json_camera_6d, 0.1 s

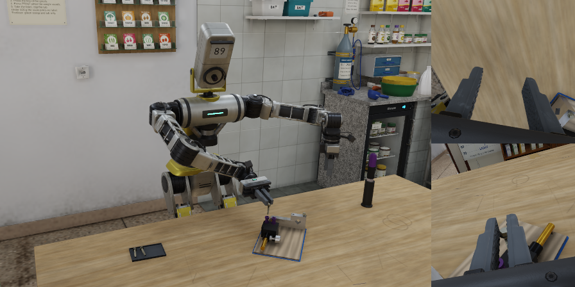R 188 208 1485, 41 47 -78, -91 13 -40, 10. L 456 108 1672, -1 95 32, -8 31 -95, 46. Base. Camera 779, 1 -95 -30
{"right": {"position": [0.188, 0.208, 1.485], "rotation": [0.083, -0.875, -0.476, -0.907, 0.132, -0.400], "gripper": 0.010}, "left": {"position": [0.456, 0.108, 1.672], "rotation": [0.996, 0.038, -0.076, -0.084, 0.314, -0.946], "gripper": 0.046}, "base": [0.000, 0.000, 0.000]}

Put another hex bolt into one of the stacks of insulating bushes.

{"right": {"position": [0.207, 0.210, 1.494], "rotation": [0.056, -0.907, -0.417, -0.906, 0.129, -0.404], "gripper": 0.000}, "left": {"position": [0.455, 0.107, 1.672], "rotation": [0.996, 0.039, -0.076, -0.084, 0.313, -0.946], "gripper": 0.046}, "base": [0.000, 0.000, 0.000]}
